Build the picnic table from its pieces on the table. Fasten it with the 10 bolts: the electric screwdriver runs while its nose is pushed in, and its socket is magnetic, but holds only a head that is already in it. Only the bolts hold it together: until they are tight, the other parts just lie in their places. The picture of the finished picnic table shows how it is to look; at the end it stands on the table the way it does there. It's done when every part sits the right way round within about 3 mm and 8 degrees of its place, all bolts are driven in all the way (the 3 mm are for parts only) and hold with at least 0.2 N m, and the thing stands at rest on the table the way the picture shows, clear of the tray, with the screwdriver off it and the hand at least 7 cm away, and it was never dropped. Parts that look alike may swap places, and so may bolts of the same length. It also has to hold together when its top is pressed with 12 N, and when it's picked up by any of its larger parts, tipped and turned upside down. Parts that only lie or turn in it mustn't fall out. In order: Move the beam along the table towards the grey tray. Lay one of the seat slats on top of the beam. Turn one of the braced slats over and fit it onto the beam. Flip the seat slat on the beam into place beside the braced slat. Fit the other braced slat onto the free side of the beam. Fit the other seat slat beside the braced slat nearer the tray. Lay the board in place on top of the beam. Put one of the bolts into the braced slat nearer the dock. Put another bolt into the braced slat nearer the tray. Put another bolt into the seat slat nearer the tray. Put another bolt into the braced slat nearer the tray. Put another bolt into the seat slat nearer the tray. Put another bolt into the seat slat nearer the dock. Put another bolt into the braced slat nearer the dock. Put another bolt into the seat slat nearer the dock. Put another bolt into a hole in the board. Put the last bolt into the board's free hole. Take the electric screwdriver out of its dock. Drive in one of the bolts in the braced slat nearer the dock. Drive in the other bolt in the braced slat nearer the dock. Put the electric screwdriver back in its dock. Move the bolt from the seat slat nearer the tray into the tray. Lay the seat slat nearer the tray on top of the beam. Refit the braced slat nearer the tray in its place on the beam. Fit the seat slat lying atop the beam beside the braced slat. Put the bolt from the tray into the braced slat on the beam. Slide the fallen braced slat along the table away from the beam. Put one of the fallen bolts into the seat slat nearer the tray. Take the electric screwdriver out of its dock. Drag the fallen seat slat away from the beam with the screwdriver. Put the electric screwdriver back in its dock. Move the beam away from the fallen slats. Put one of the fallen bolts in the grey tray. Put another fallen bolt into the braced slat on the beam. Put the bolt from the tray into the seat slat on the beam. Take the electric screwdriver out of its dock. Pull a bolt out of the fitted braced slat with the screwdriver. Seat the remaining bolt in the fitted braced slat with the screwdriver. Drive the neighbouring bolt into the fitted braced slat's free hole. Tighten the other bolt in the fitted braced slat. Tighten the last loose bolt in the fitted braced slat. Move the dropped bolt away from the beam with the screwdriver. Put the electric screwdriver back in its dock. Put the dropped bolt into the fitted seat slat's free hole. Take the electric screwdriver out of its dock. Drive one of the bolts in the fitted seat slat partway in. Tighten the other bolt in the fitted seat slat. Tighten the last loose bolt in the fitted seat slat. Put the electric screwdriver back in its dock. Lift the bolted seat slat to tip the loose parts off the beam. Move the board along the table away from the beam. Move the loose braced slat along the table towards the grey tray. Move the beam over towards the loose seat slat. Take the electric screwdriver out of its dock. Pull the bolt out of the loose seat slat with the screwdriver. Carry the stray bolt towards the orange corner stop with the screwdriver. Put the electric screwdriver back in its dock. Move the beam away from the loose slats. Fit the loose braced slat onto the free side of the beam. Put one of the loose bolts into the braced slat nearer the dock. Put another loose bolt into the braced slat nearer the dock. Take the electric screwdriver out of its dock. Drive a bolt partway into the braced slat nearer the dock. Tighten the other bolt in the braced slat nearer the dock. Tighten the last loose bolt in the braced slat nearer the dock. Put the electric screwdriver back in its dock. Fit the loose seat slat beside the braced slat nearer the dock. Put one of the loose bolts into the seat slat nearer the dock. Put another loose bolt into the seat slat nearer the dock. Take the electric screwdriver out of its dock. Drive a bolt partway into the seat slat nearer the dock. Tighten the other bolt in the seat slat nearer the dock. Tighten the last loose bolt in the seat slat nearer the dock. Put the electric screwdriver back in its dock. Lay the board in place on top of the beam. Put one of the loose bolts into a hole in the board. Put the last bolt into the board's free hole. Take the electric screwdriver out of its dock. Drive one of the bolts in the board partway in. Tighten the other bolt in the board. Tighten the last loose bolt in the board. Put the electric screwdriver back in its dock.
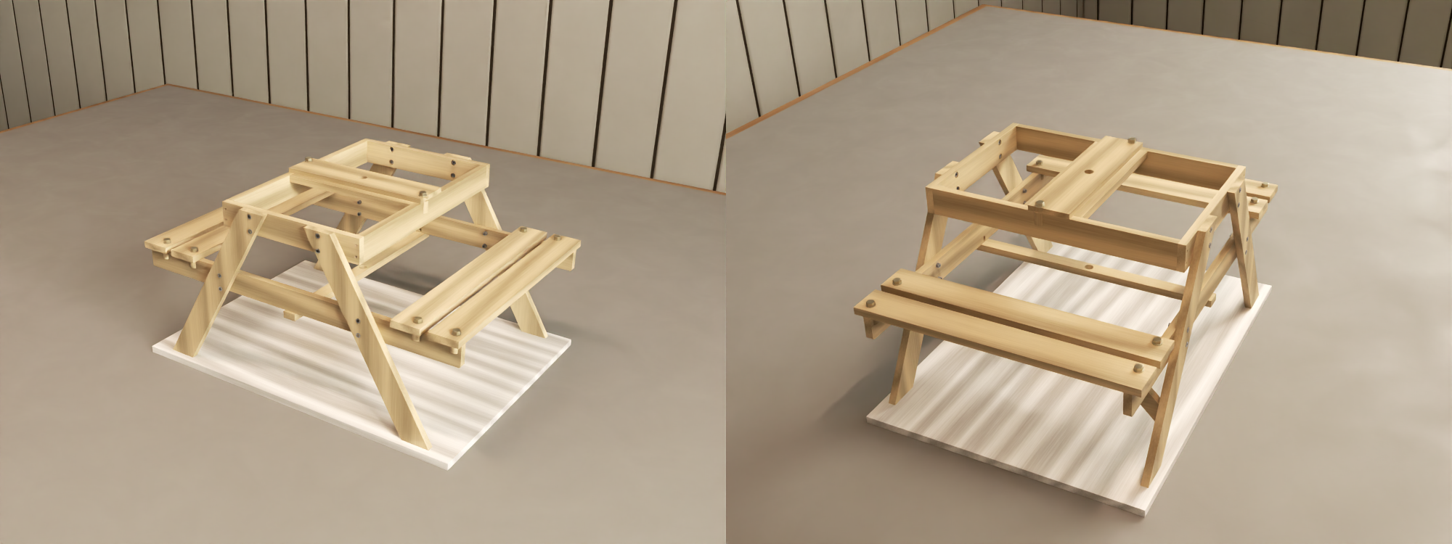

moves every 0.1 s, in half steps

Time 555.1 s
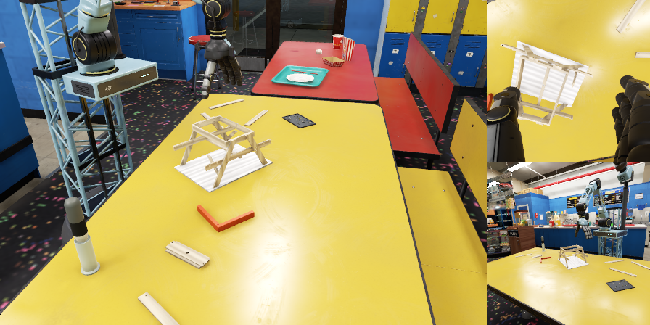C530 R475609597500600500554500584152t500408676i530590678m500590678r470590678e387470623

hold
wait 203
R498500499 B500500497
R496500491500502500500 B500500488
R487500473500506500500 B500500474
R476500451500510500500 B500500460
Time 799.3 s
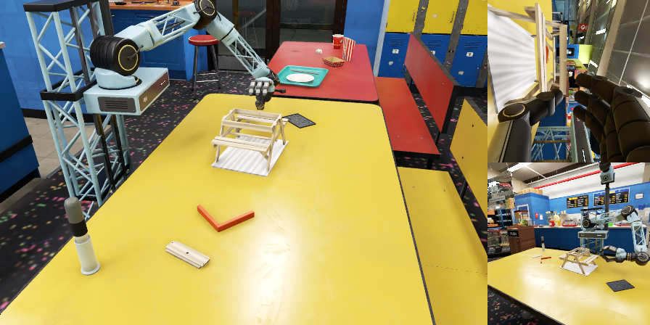C530 R514639647477495403499400505017t500478676i530520678m500519678r470519679e450559705

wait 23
Rt500498500i500502501m500502500r500502500
Rt500486505i500517504m500514504r500520505
Rt500462507i500547505m500538506r500559503
Rt500444503i500577494m500558502r500587487
Rt500440495i500585476m500556496r500578477
Rt500459493m500537493r500545480
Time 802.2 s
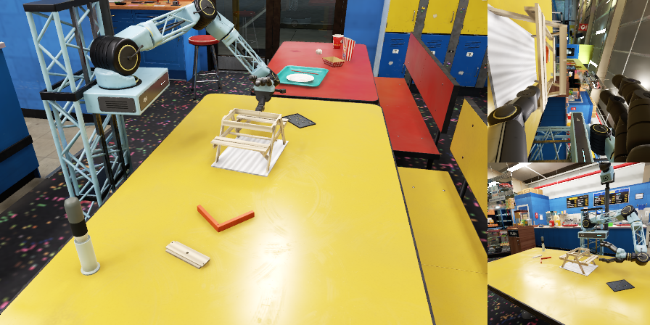C530 R514639647477495403499400505121t500429682i530593677m500574683r470600673e450559705

Ri500530482r500520487
Ri500511492r500511492
Ri500505496r500508494
Rt500498499
hold
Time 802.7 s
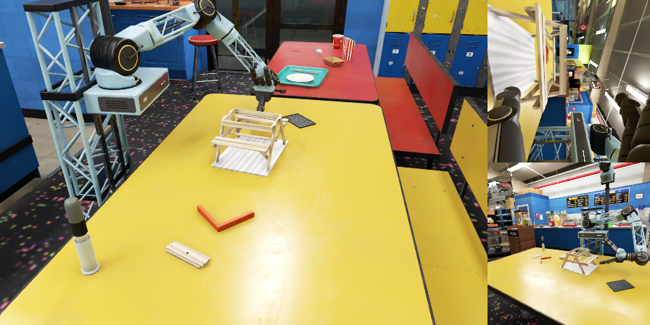C530 R514639647477495403499400505152t500408677i530625657m500590678r470624658e450559705

hold
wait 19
R500498500t500501499m500498500
R500490500t500505499m500495500
R500476500t500508500m500492500
R500456500t500509500m500490500
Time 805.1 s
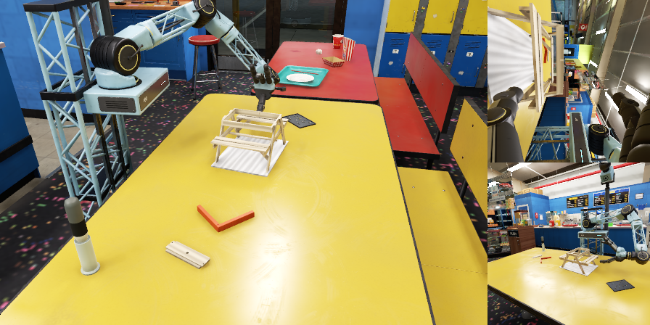C530 R514635647477495403499400505146t500414676i530625657m500583678r470624657e449557705

R502436501t500510500m500490500
R501418498t500509500m500490500
R498412492502500501500t500508500m500490500e481426485
R493422478505500498500t500506500m500489500
R489438462506502497500t500506500m500489500
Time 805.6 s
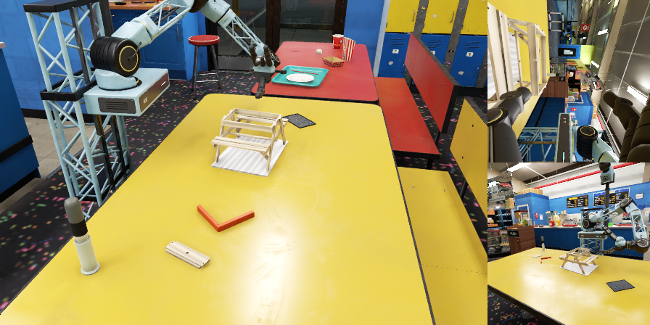C530 R513615644477499403498400502118t500426677i530625657m500567678r470624657e444540702

R481460442510504494500t500507499m500489500
R477482424515504492500t500508499m500489500
R474492409520504492500t500508499m500488500
R474494404520502492500t500508500m500488500e498424453
R473496402521502491500t500509500m500488495
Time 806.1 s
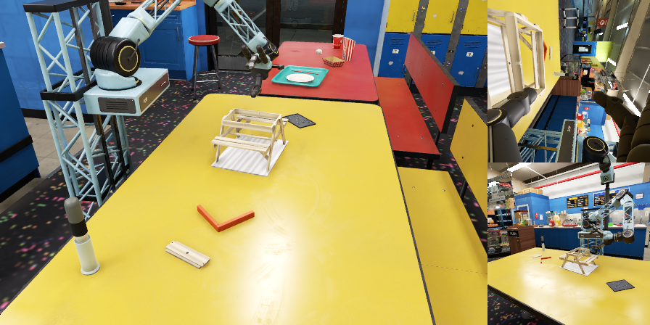C530 R507611625474513404492401489093t500435676i530625657m500551678r470624657e442521694

R473500402521504491500t500509500m500489490
R473502402521504491500t500510500m500489486
R473502402521504491500t500509500m500490487
R473502402521502491500t500509498m500490491
R474504400521502491500t500510494m500491496e501440435
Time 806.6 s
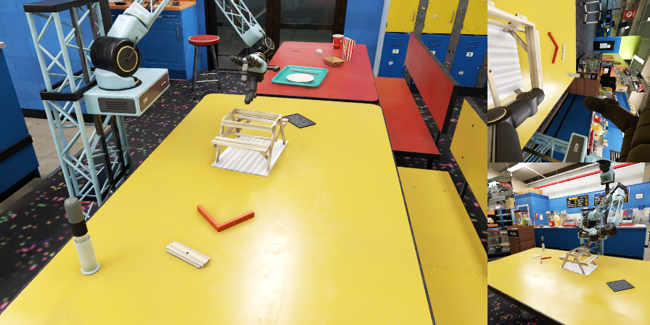C530 R499612595473535410483406469059t500449675i530625657m500532661r470624657e442504680

R473504402521504491500t500511489m500498499
R475506403523504492500t500511485m500497500
R474512404521502491500t500510487m500498500
R473518402521502491500t500510492
R473520402521504491500t500508497
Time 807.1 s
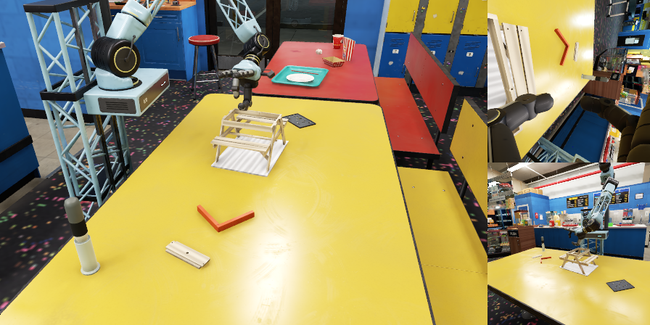C530 R492616569473553420474416452037t500467658i530625657m500527660r470624657e444492662

R474518400521504491500t500497504m500497499
R473518402521502491500t500500503i500497502m500489496r500498502e512466422
R474518404521502491500t500503500i500500499m500499500r500500499
R474518404519502490500m500503501
R476518405519502490500i500503497
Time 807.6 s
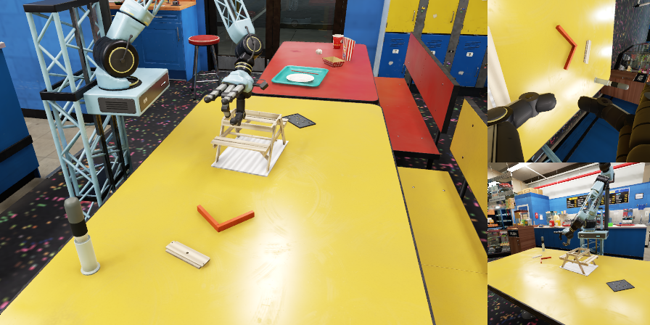C530 R485621543476569432466428439032t500470659i530620661m500525660r470621661e448484642

R477520408518504492500i500503497r500503497
R477522411518504492500i500503497r500503497e518492424
R479524412518502492500i500503497r500503497e522500434
R476522410519502490500i500506494e524504434
R476524414518502492500r500506495e524504426
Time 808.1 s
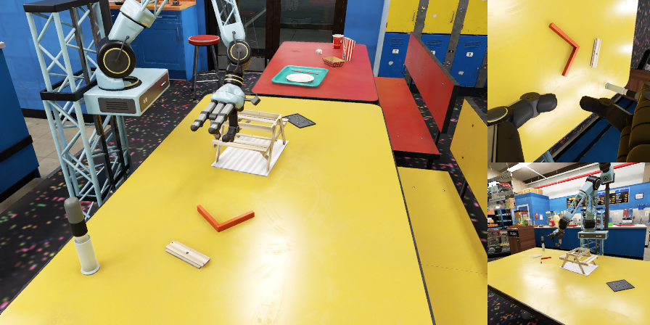C530 R479628519479582446460443429032t500471658i530618663m500527660r470618663e454483622

R475524419515502492500e519504422
R476526426515502492500r500505496e514504419
R480526432515502492500r500503497e510504417
R482526432514502491500e507506415
R482526432513502493500e502506412
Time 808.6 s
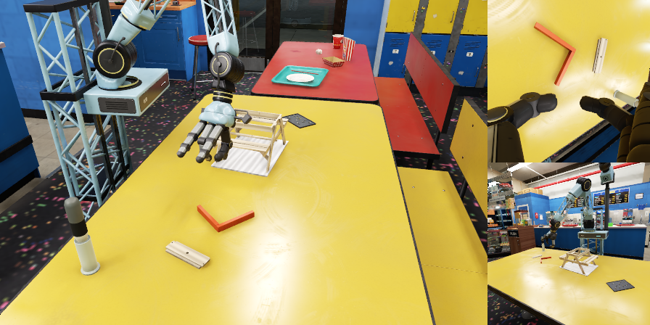C530 R474636499483589459455456423032t500471658i530619662m500527660r470624657e459485600

R480524432513502493500e498508410
R480524432514502491500e494508410
R481528433515502492500e493512408
R480532432514502494500e494520406
R477536429514504494500e495526407
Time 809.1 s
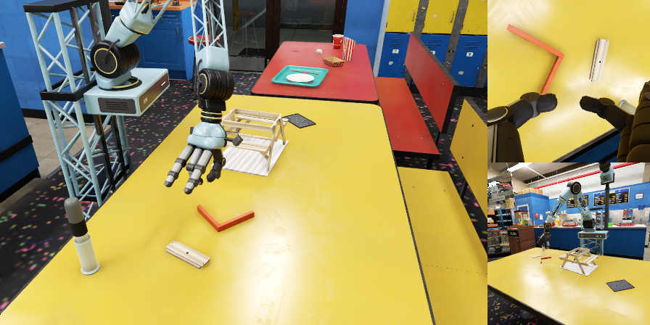C530 R469644481487595471451468419032t500471658i530619662m500527660r470625657e459489576

R475542423515504492500e500536402
R474550421516502491500e504546400
R476552421516502491500e497550399
R477552424516502491500
R477550424515502492500
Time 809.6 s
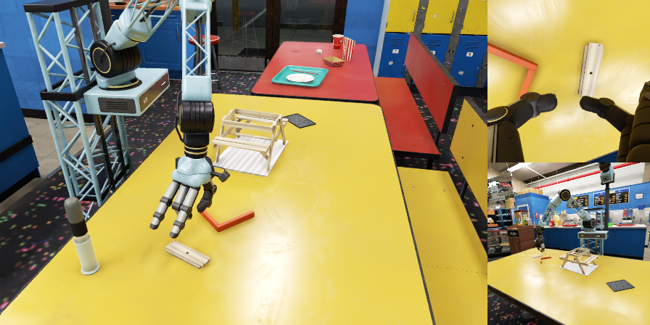C530 R462658460493599487447485416032t500471658i530619662m500527660r470625657e459502549

R478550422514504491500
R484548432513504493500
R485544447510502494500
R491534466506500494500
R496520482502500496500
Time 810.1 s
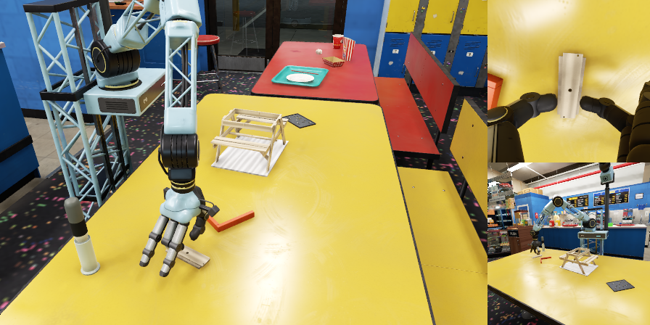C530 R459669446498600497445496416032t500471658i530619662m500527660r470625657e453515528

R498510495
hold
hold
R500498500
hold
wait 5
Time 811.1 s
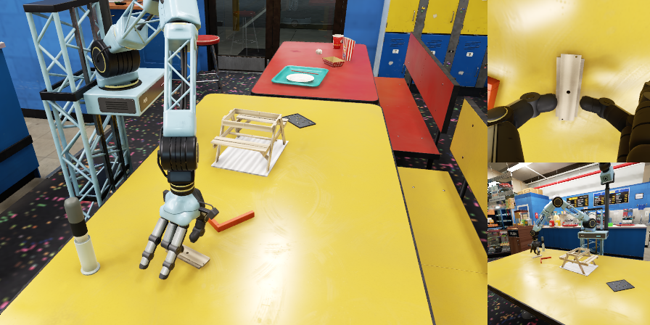C530 R459670446498600496445496416032t500471658i530619662m500527660r470625657e453516527

R500504500
R498512499500502500500
R498520499
R498526499500502500500
R498528499500502500500
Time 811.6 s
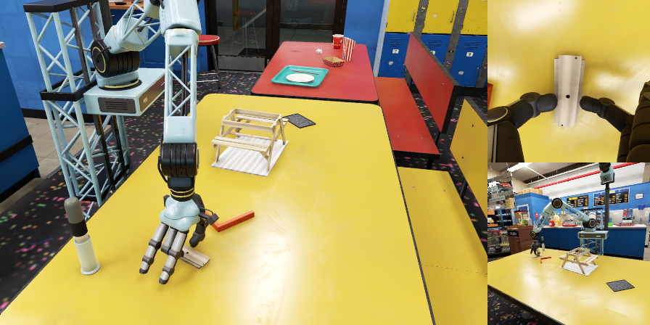C530 R458675445498600496444496417032t500471658i530619662m500527660r470625657e453519525

R500520500
R500510500
R500502500
hold
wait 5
Rt500504500m500496500
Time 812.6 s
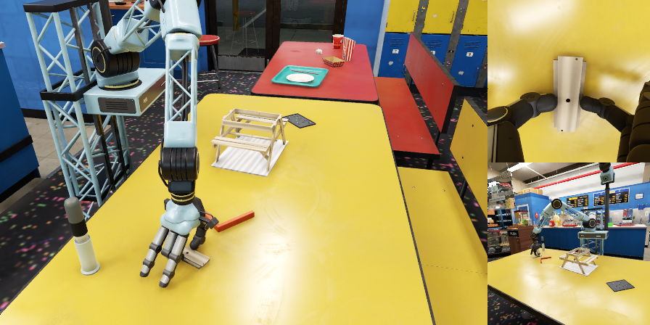C530 R459677445498600496444496417032t500471658i530619662m500527660r470625657e454520524

Rt500507500m500493500
R500502500t500510500m500490500
Rt500501499i500505496m500498499r500499501
Ri500502498m500498498r500494505
Ri500499500r500493506
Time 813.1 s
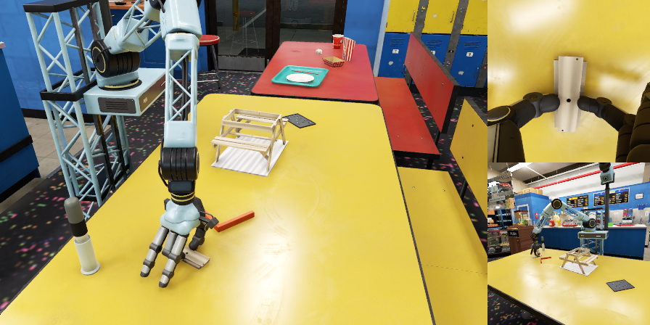C530 R459677445498600496444496417025t500475658i530620661m500523660r470623658e454520524

Rt500501499i500498502m500497499r500492506
Rr500492506
Ri500502498r500493505
Ri500501499
Rr500497502
